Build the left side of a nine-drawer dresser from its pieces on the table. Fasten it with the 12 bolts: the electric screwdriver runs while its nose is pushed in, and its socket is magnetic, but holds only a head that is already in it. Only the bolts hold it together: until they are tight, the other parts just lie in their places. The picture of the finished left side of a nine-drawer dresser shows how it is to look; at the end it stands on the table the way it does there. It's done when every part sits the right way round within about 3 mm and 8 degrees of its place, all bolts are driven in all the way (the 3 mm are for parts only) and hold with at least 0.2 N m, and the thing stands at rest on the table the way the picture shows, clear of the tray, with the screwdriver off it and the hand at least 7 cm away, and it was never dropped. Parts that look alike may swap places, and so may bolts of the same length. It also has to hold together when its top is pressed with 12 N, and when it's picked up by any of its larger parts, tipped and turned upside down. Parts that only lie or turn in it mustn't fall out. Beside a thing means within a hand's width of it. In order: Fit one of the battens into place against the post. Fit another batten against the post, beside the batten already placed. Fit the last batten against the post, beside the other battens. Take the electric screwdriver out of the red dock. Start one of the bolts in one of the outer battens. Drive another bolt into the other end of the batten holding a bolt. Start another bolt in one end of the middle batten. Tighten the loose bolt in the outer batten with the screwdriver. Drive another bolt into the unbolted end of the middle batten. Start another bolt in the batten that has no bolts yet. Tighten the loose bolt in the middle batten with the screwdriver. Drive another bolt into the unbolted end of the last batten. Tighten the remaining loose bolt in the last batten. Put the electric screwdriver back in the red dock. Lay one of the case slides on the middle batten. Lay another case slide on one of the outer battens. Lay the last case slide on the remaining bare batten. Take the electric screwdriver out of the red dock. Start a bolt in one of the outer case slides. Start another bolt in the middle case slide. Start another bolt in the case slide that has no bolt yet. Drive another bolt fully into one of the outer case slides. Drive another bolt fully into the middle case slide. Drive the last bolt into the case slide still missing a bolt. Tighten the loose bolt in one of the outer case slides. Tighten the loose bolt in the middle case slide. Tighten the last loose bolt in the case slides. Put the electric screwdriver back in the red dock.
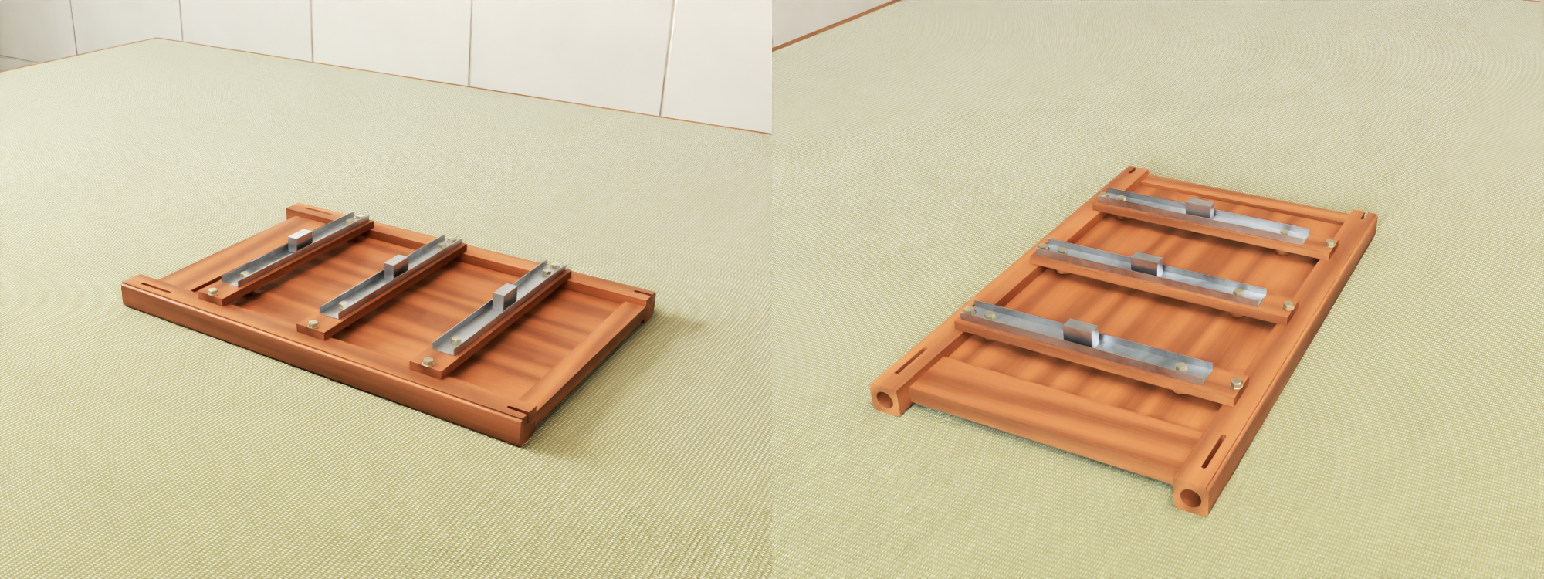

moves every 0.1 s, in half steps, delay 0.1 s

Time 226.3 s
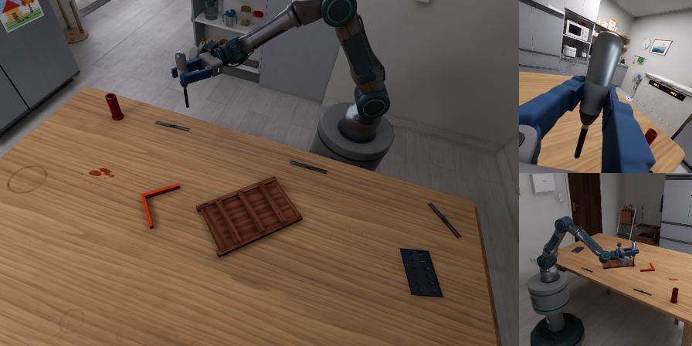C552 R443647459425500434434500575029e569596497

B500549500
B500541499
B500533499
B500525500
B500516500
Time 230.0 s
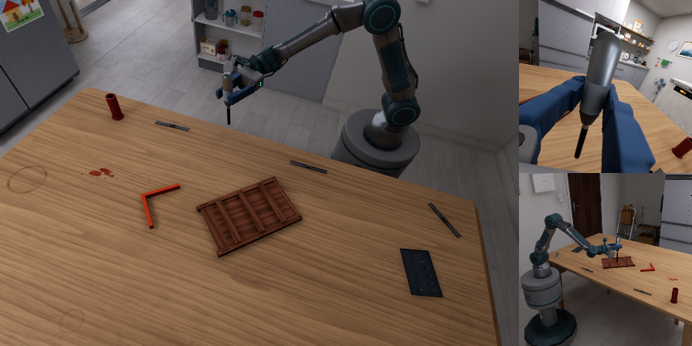C552 R481650438440507420420498560029e599594486

R589514423513462494500
R587514425513464495500
R589516424512464497500
R590516427512464498500
R594514427513466496500
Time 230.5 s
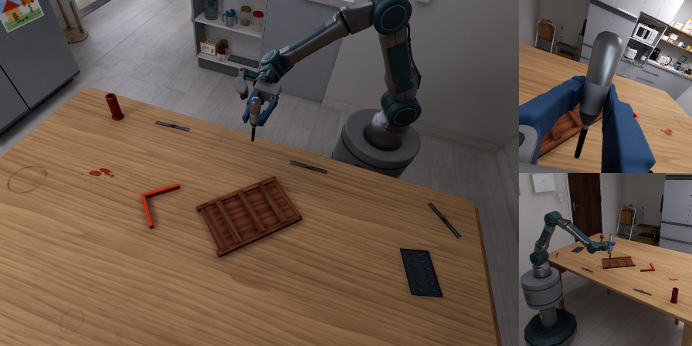C552 R504655416470519406405495530029e604591482

R593512429514466497500
R590512429514466500500
R588514433514468499500
R592516435514468500500
R594516436514470500500
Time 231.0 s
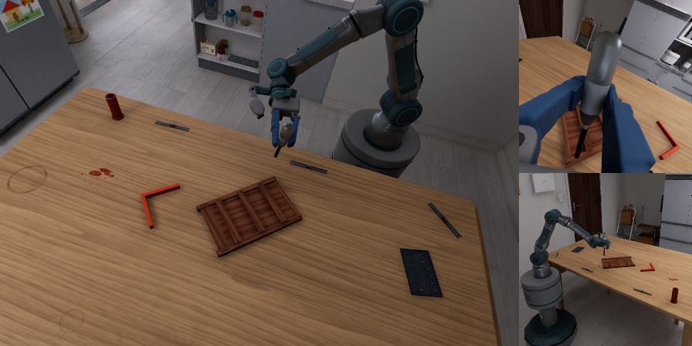C552 R528659397499531405400495500029e608589475

R593514437514470501500
R595512440514470502500
R594512443514470503500
R594516445514470503500
R597518444513472504500
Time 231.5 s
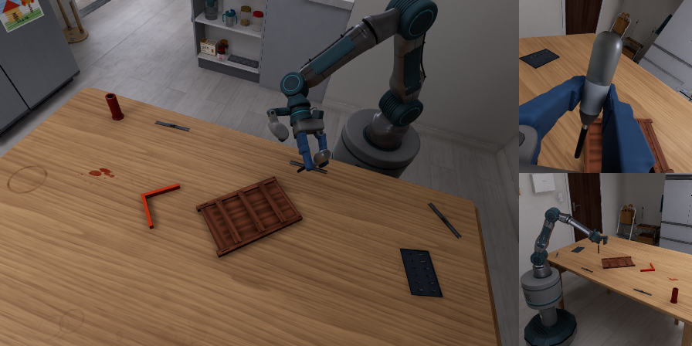C552 R553664380523544413404495472029e614588468

R597518444514472503500
R599518446514472504500
R597520451513472506500
R597522455514474508500
R598522455514474508500
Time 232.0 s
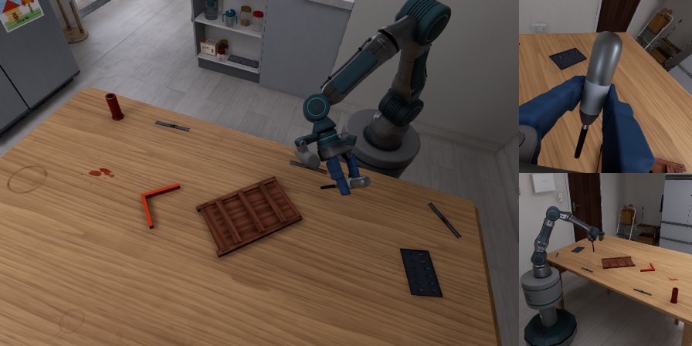C552 R579671365542556428415496447029e619587460

R598520453512474508500
R598522454512474507500
R599524457514474509500
R597522459512474511500
R596520461511476511500
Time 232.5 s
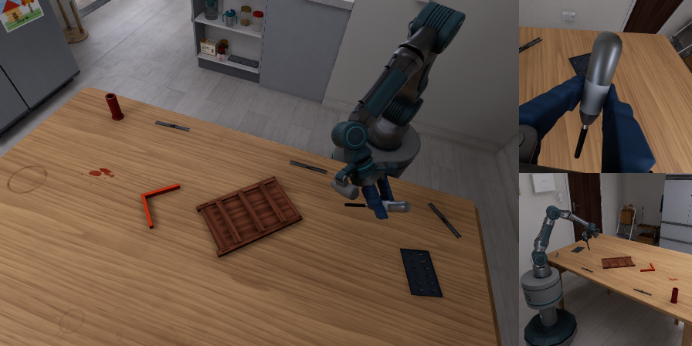C552 R605678353552568448431497428029e626587450

R597522462511476512500
R597522464510476512500
R595522464510476513500
R597524466511474512500
R598526464510474513500
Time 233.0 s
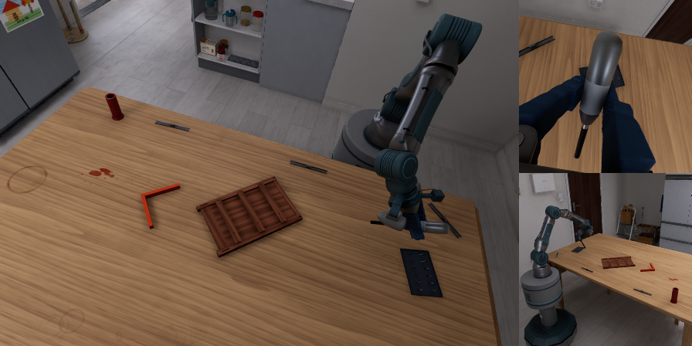C552 R632685342553579468450498414029e634589440

R599528465508476514500
R600528468505476515500
R599528471507476517500
R597528473506476517500
R597532475505474517500
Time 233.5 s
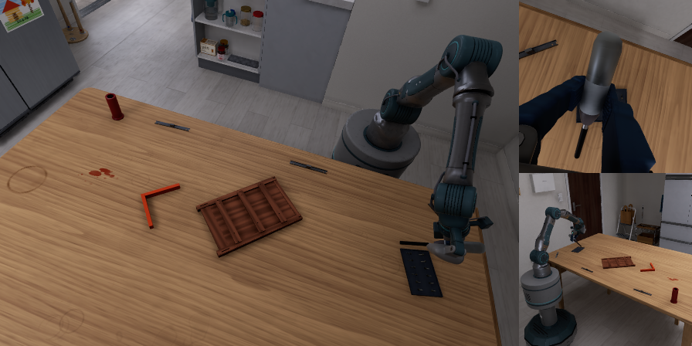C552 R658694333545588486472500404029e644595427

R591532478503474518500
R585532476501476516500
R568532479500482512500
R547534485501488510500
R524528494500492506500
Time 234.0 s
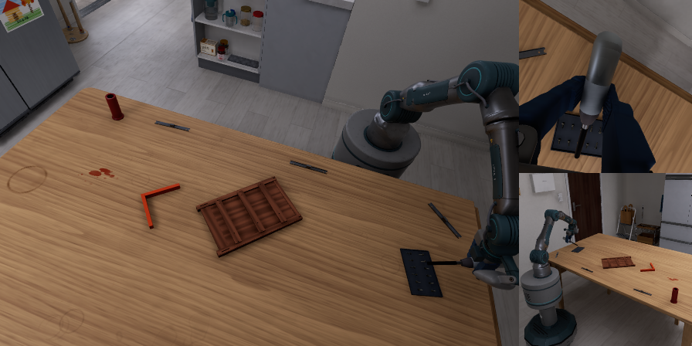C552 R681705326533594497493500400029e657603416

R508518500
R500506502
hold
hold
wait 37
R498496506502500500500
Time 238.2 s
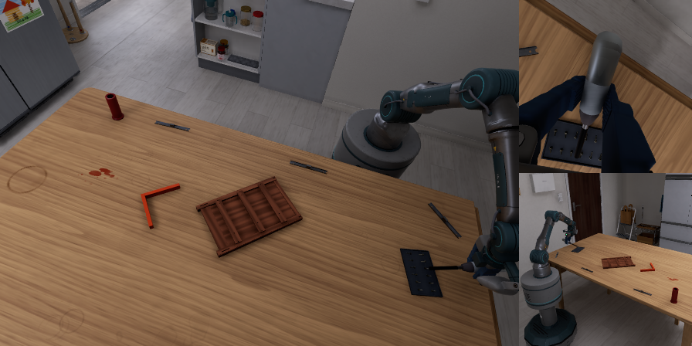C552 R683709326532595498495500400029e659606413

R497496516508498500500
R497498530518494499500
R496502556532490499500
R495506574542488497500
R491512572540488499500
